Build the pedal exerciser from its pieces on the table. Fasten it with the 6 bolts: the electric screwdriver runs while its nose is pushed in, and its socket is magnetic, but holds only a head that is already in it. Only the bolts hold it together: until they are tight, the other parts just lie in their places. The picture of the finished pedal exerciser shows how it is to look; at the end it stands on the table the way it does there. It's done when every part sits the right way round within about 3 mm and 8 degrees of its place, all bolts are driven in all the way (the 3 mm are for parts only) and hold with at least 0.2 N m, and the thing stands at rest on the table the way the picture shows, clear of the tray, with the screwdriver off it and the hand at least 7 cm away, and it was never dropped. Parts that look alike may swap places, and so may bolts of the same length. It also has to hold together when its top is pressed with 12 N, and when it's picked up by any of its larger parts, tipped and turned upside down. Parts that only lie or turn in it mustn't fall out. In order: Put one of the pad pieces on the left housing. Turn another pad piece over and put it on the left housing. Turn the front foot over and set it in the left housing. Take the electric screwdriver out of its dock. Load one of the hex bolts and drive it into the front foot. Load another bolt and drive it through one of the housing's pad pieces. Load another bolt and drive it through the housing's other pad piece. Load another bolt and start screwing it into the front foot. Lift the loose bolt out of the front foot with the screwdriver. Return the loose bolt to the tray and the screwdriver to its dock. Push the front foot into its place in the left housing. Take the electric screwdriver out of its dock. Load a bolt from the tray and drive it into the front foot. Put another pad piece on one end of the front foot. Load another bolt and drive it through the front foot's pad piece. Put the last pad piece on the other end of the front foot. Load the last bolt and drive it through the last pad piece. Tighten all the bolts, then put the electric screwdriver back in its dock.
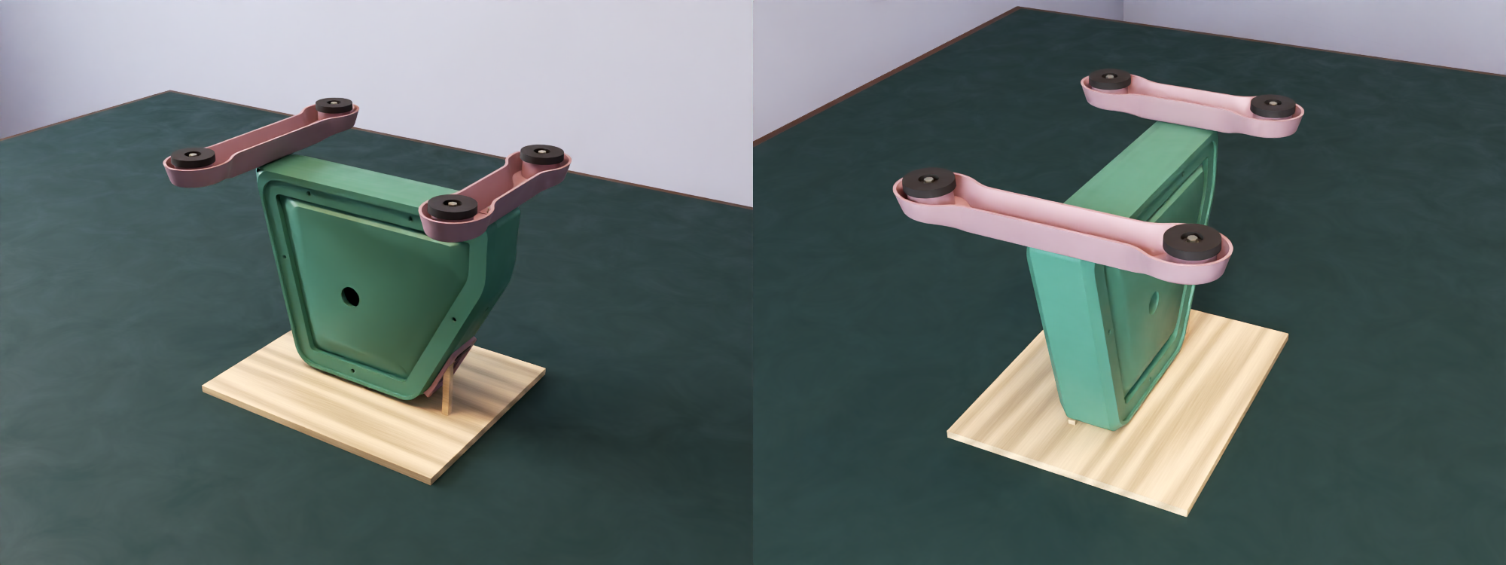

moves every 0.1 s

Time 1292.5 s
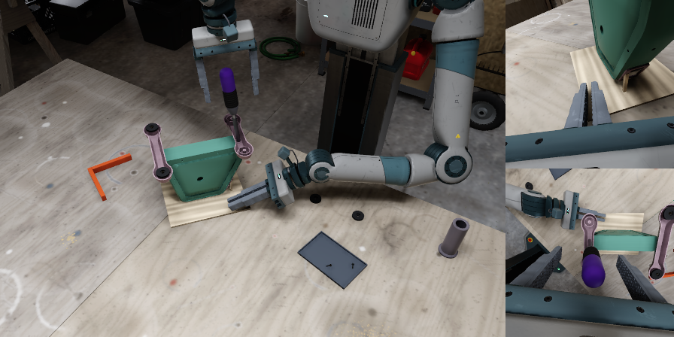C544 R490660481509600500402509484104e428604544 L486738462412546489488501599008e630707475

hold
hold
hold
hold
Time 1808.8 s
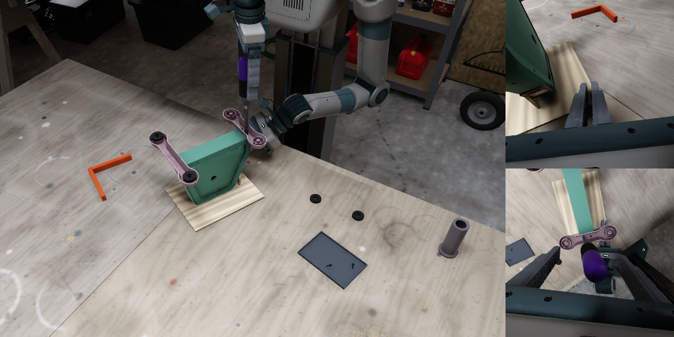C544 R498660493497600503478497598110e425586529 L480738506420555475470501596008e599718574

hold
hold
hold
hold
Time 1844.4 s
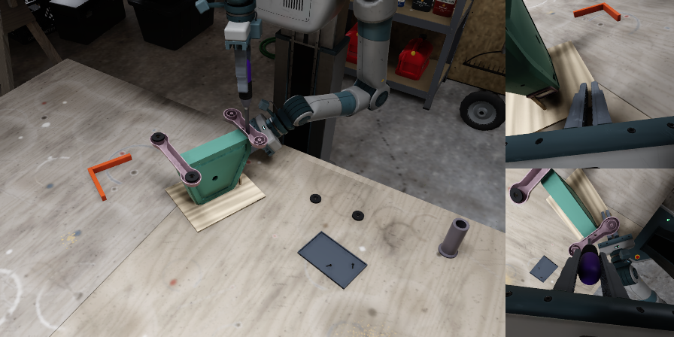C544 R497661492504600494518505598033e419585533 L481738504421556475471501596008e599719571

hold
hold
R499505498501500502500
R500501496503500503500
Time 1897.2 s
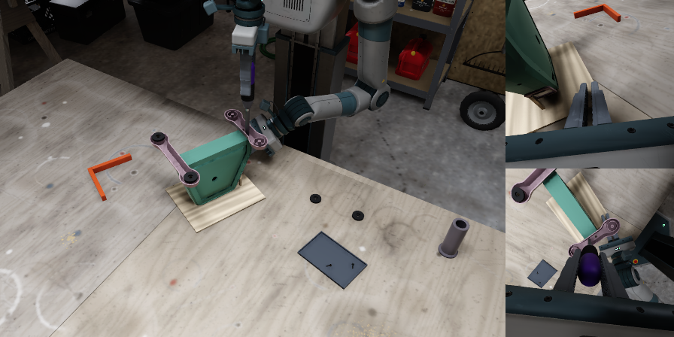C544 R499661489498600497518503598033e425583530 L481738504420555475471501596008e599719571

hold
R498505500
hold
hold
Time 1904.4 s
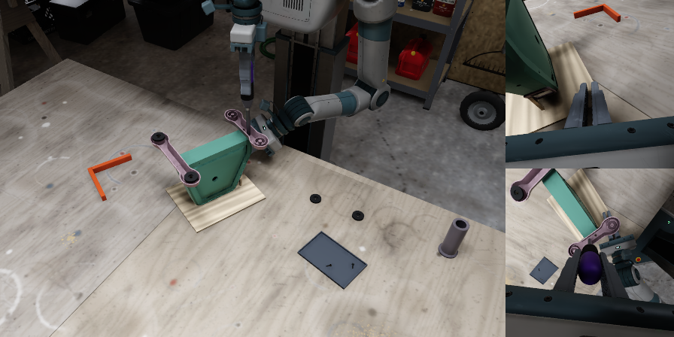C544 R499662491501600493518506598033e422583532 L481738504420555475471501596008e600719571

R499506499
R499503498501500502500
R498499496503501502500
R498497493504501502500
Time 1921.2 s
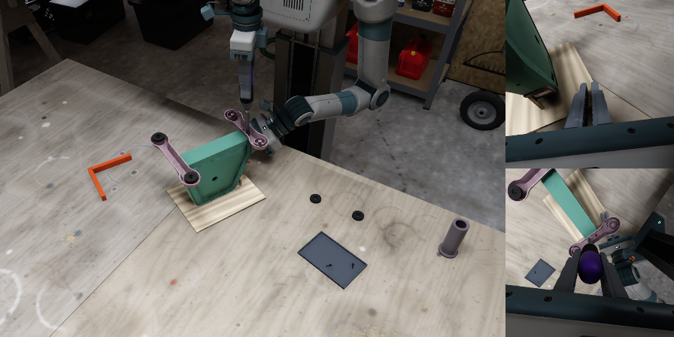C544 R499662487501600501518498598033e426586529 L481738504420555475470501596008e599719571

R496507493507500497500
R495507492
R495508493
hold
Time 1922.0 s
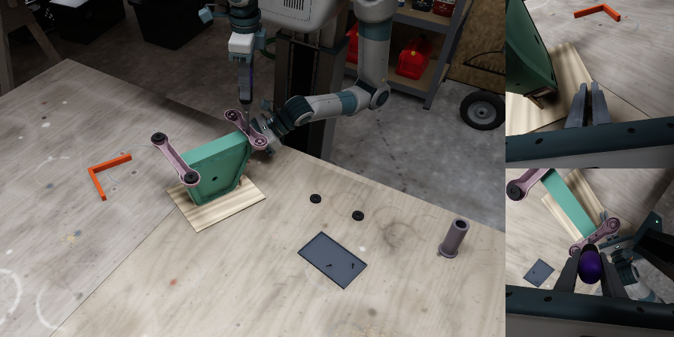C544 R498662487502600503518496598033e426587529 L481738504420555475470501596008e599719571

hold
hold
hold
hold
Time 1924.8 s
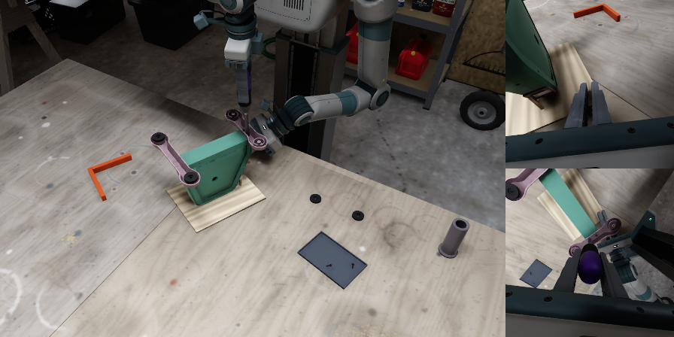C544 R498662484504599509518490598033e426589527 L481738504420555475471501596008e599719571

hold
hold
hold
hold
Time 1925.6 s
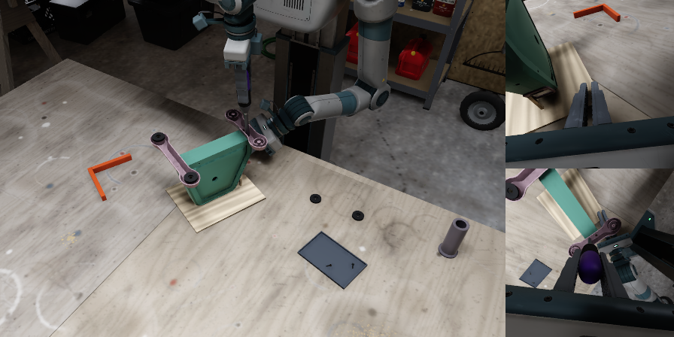C544 R497662484505599510518489598033e426589527 L481738504420555475470501596008e599719571

hold
hold
hold
hold
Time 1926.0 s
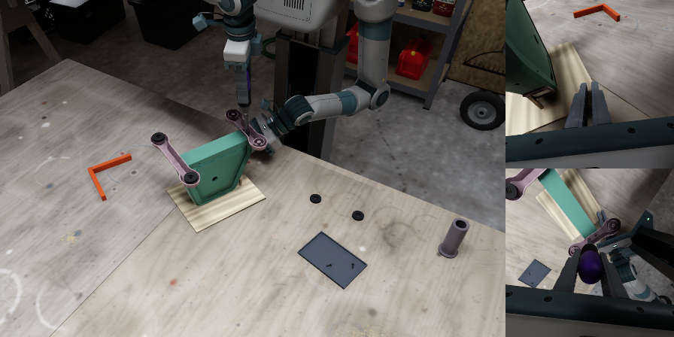C544 R497662484505599511518488598033e427590527 L481738504420555475470501596008e599719571

hold
hold
hold
hold
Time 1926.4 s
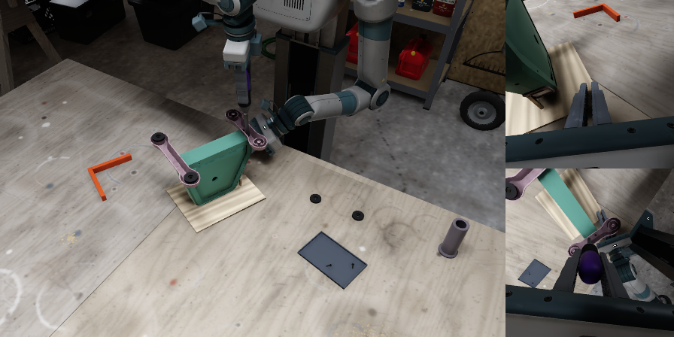C544 R497662484505599512518488598034e427590527 L481738504420555475470501596008e599719571

hold
hold
R494510491
R494511490507500498500
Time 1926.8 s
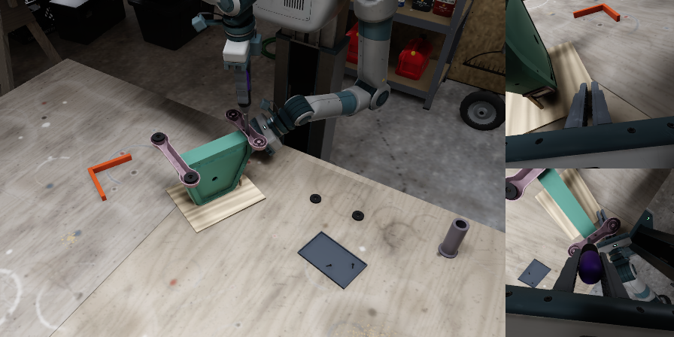C544 R497662484506599512518487598034e427590527 L481738504420555475470501596008e599719571

R493511489
R492512488
hold
hold
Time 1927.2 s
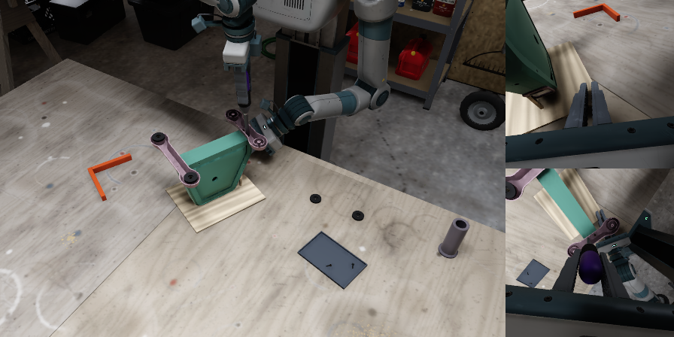C544 R497662484506599513518486597034e427590527 L481738504420555475470501596008e599719571

hold
R493512488
hold
hold
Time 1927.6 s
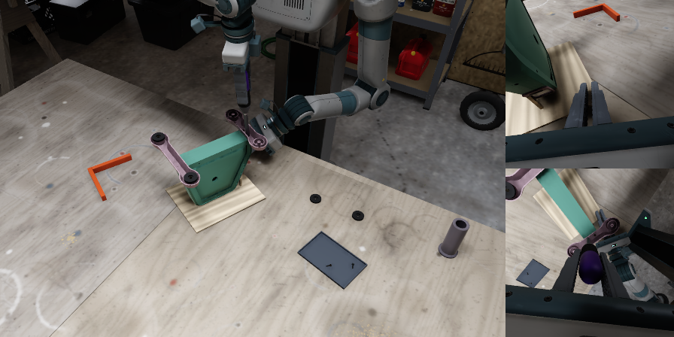C544 R497662484506599513518486597034e427591527 L481738504420555475470501596008e599719571

hold
hold
hold
hold
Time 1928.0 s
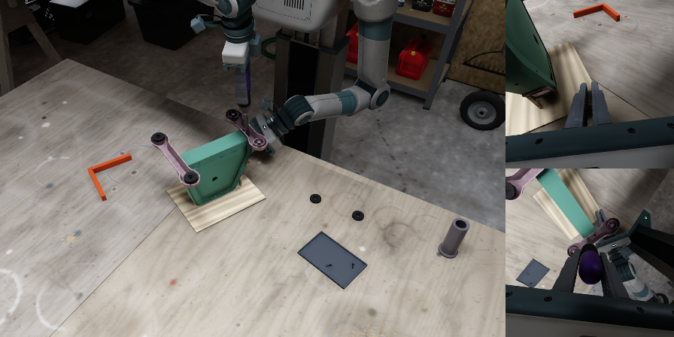C544 R497662484506599514518486597034e427591527 L481738504420555475470501596008e599719571

R493512487
R493512486505500498500
R492513484
hold
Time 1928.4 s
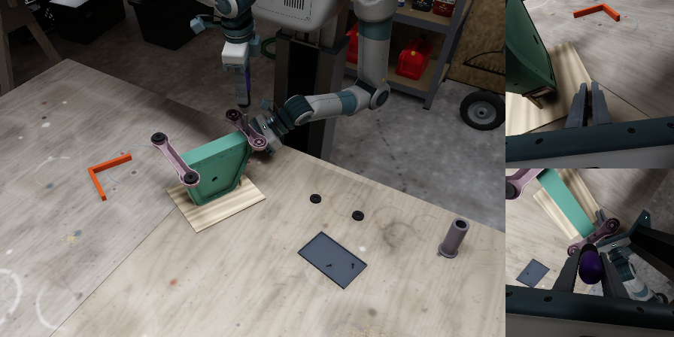C544 R497662484507599514518485597035e427591526 L481738504420555475470501596008e599719571

R491513483
hold
hold
R492513484505501499500
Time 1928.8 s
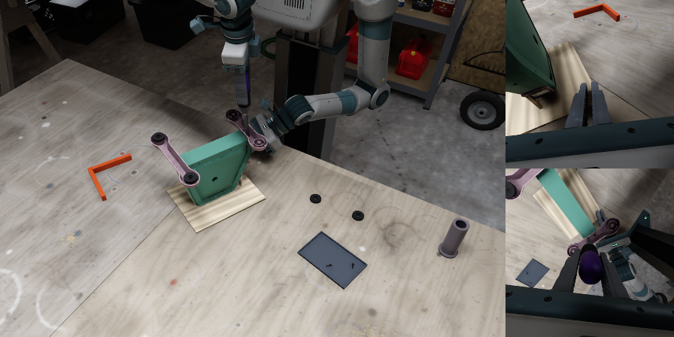C544 R497662484507599514517485597035e427591526 L481738504420555475470501596008e599719571

hold
hold
hold
hold
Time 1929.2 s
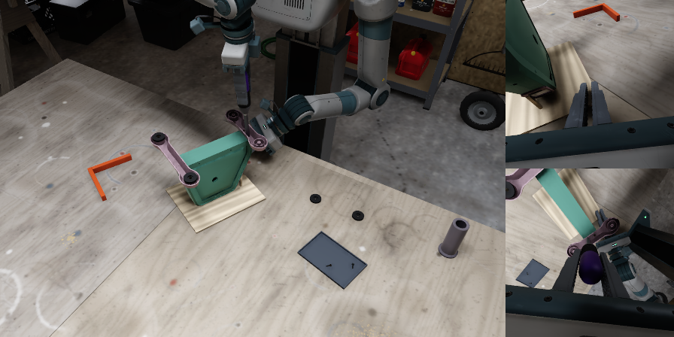C544 R497662483507599514518485597035e427592526 L481738504420555475470501596008e599719571

hold
hold
R491513485504500499500
R490513484
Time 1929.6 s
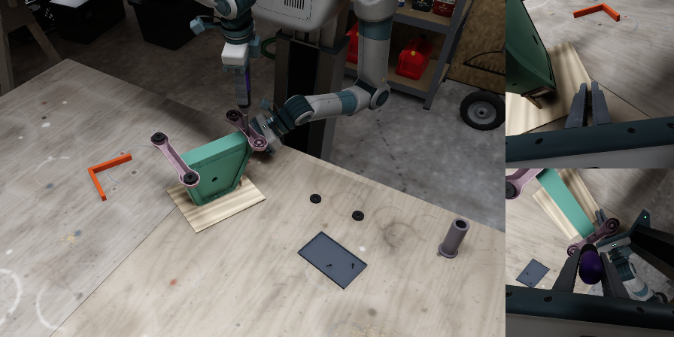C544 R497662483507599514518485597035e428592526 L481738504420555475470501596008e599719571

hold
R490513483
hold
hold
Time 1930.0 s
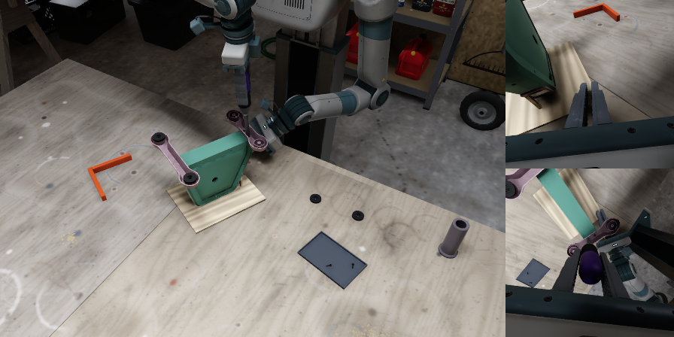C544 R497662483507599514518485597035e427592526 L481738504420555475470501596008e599719571

hold
hold
hold
hold
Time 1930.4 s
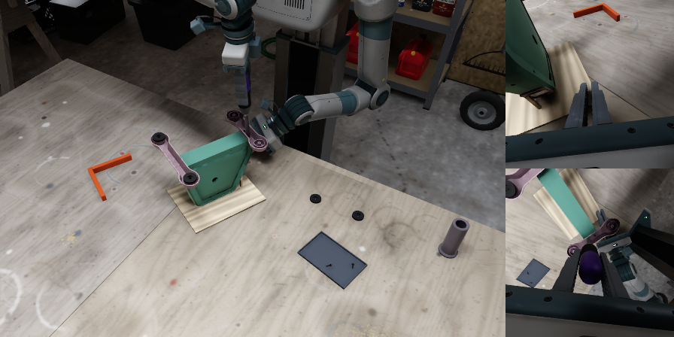C544 R497662483507599514518485597035e428592526 L481738504420555475470501596008e599719571

hold
hold
hold
R490514485
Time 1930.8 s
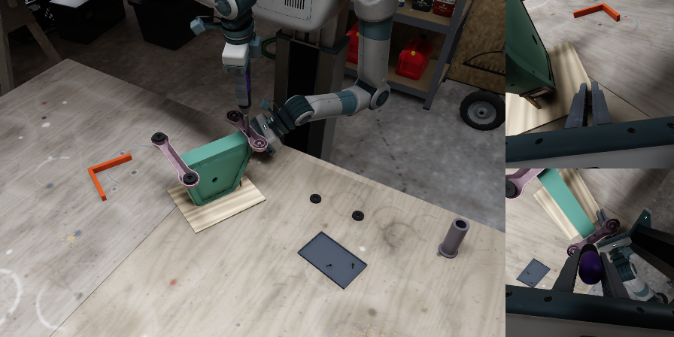C544 R497662483507599514518485597035e428592526 L481738504420555475470501596008e599719571

R488513485503501499500
R487512486501501498500
R486513487
R485513488
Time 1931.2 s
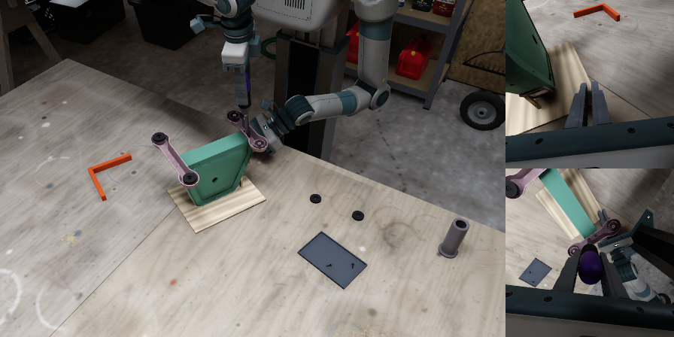C544 R497662483507599511518488598033e427591527 L481738504420555475470501596008e599719571

R485513488
hold
hold
hold
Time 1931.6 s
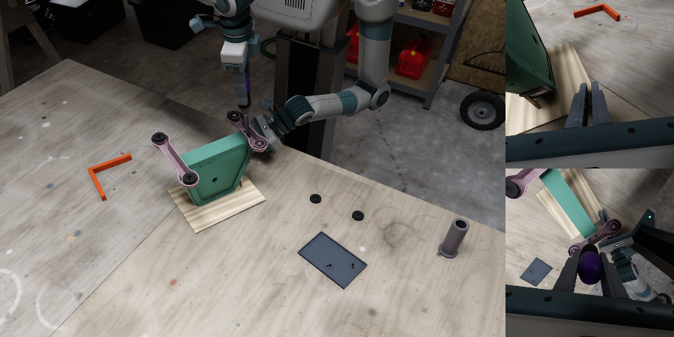C544 R497662483507599511518488598033e426591527 L482738504420555475470501596008e599719571

hold
hold
hold
hold
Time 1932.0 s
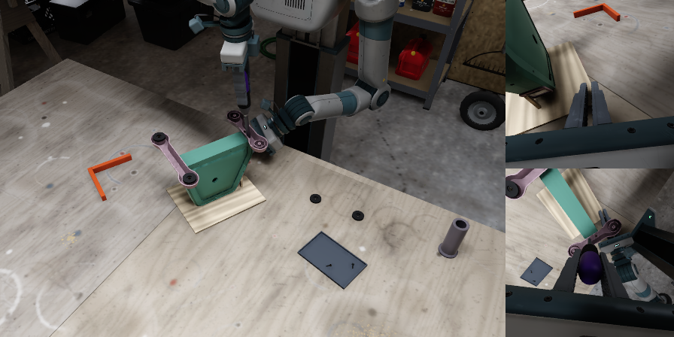C544 R497662483508599511518488598033e425591527 L482738504420555475470501596008e599719571

hold
hold
R485513489505500498500
R484513489504500497500
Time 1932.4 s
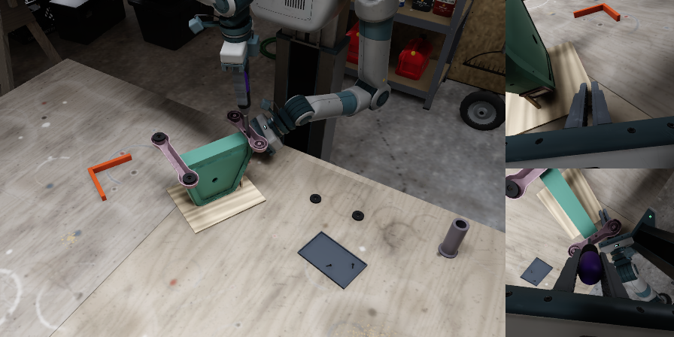C544 R497662483508599511518488598033e425591527 L482738504420555475470501596008e599719571

hold
R483513489
R483513489
hold
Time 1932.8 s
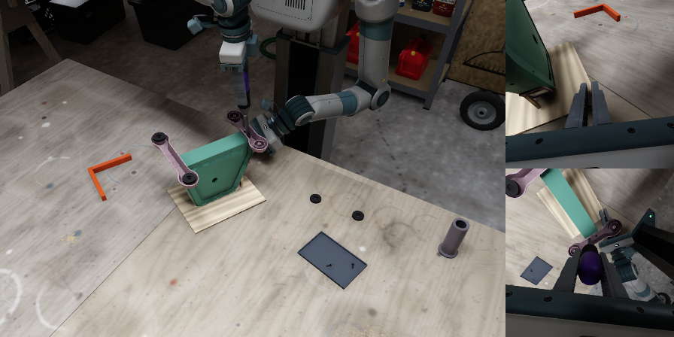C544 R496662482509599510517488598033e424592528 L482738504420555475470501596008e599719571

hold
hold
hold
hold
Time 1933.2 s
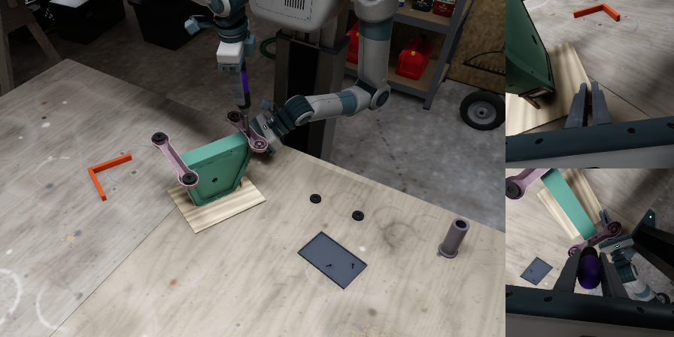C544 R495662483509599510516488598033e424592528 L481738504420555475470501596008e599719571

hold
hold
hold
R488512489
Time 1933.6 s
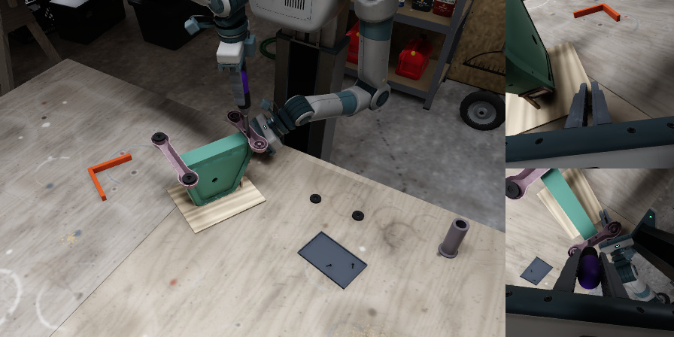C544 R495662482509599510516488598033e424592528 L481738504420555475470501596008e599719571

R489509491504502500500
R490506493502502501500
R492504495501502502500
R494503497500501502500
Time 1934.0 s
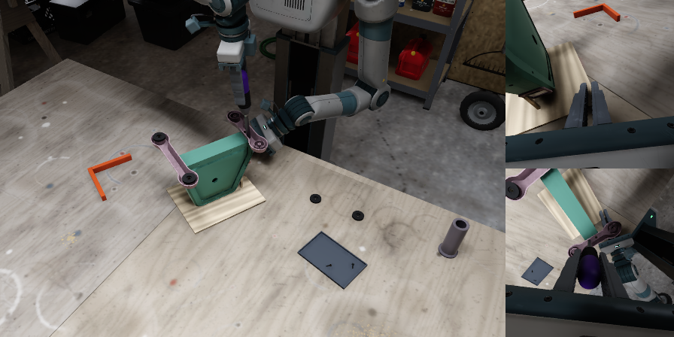C544 R496662483509599510517489598033e423591529 L481738504420555475471501596008e599719571

R496503499499501503500
R498503501499501504500
R500503503498501504500
R501502504498500504500
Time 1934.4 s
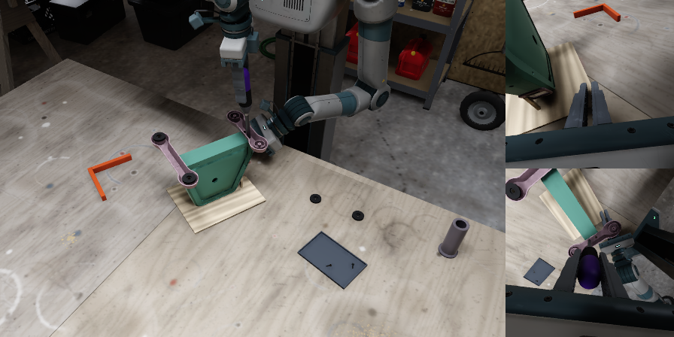C544 R496662484506600507518492598033e424589529 L481738504420555475471501596008e599719571

R502502506497500505500
R503501507497500505500
R503502508497500505500
R503503508498500504500
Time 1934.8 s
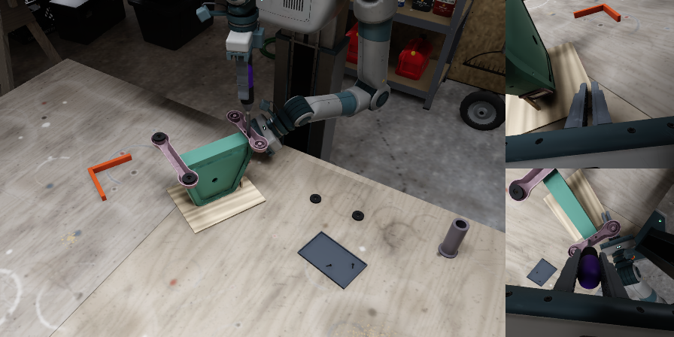C544 R498661486502600501519499598033e424586529 L481738504420555475471501596008e599719571

R503503508498500504500
R503502508499500503500
R502502506
hold
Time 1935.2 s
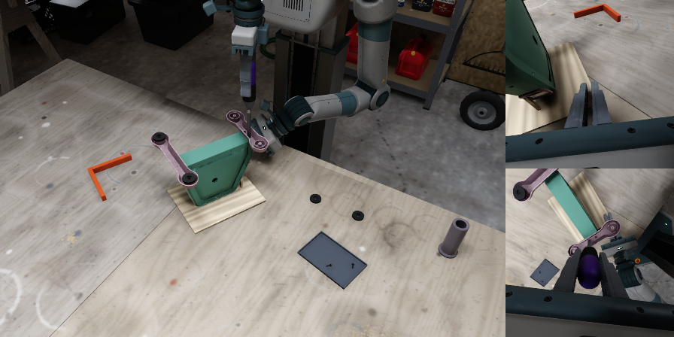C544 R499661488499600496519504598033e425583530 L481738504420555475471501596008e599719571

hold
R500503502504500500500
hold
R500504502
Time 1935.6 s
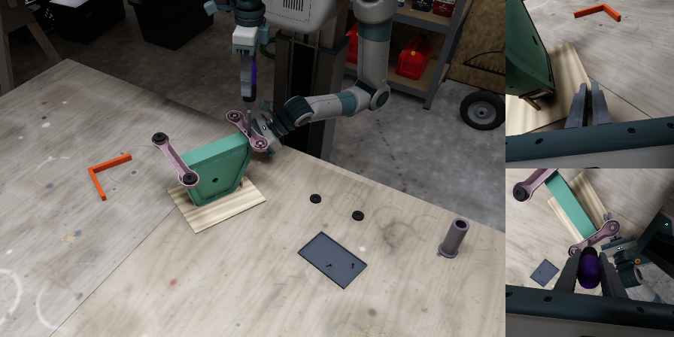C544 R499661488498600496519505598033e426583530 L481738503420555475471501596008e600719571

R499503502
R499503502
hold
hold
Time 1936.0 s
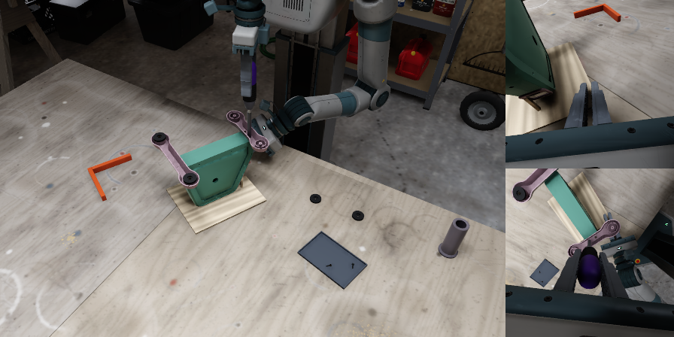C544 R499661488499600496519504598033e426583530 L481738503420555475471501596008e600719571

hold
hold
hold
hold
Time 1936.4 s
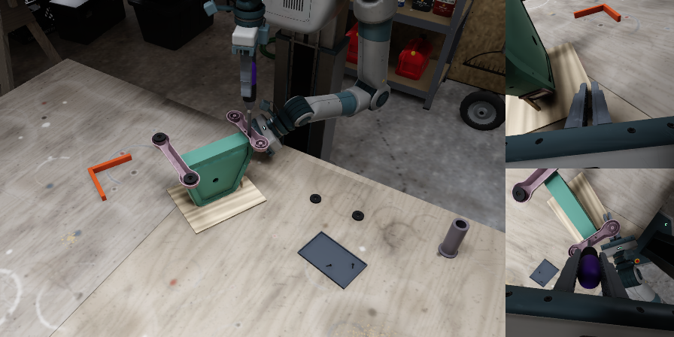C544 R499661488499600496519504598033e426583530 L481738503420555475471501596008e600719571

hold
hold
hold
hold
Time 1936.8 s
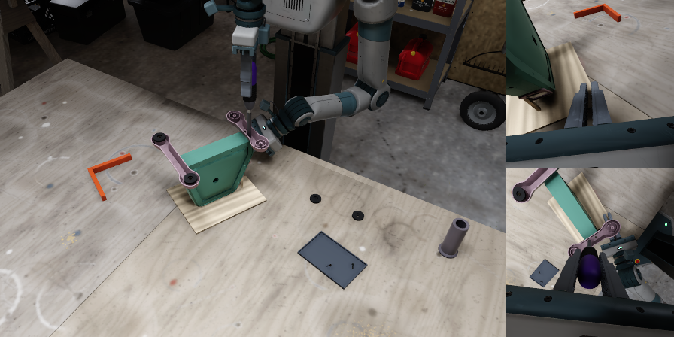C544 R499661488498600496519504598033e426583530 L481738503420555475471501596008e600719571

hold
hold
hold
hold
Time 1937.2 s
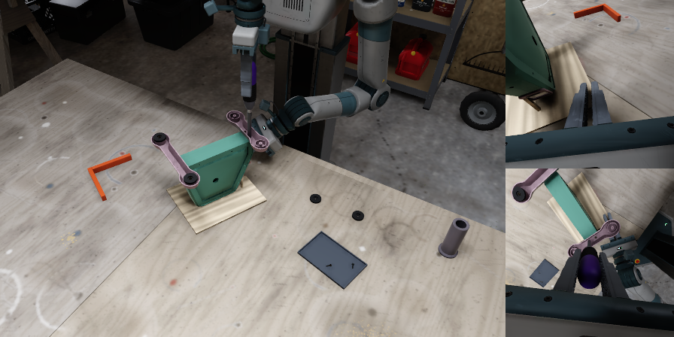C544 R499661488498600496519504598033e426583530 L481738503420555475471501596008e600719571

hold
hold
hold
hold
